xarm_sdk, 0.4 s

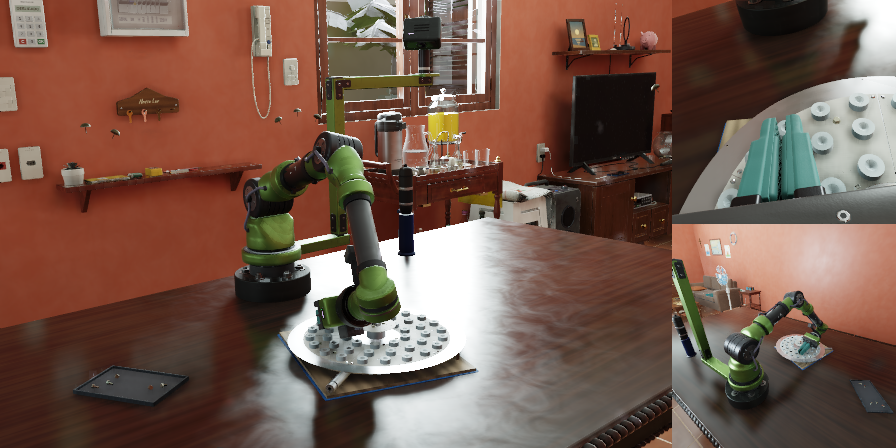R 314 -89 805, -89 20 -41, 22 98 0, 6. Camera 1256 -786 1228, -77 60 -21, 62 79 -3
arm.set_servo_cartesian([313.9, -88.9, 805.4, -179.7, -65.9, 167.0])
arm.set_gripper_position(56)

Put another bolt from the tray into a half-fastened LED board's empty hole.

arm.set_servo_cartesian([312.5, -87.9, 805.5, -179.8, -65.9, 167.1])
arm.set_gripper_position(0)
